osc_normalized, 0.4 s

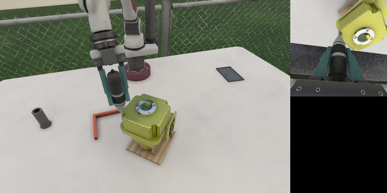R 520 -132 265, 41 6 -91, -9 100 3, 35. Camera 866 -125 561, -74 15 -65, 22 97 -4

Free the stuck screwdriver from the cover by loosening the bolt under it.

[0.000, 0.000, 0.000, 0.000, 0.000, 0.000, 1.00]
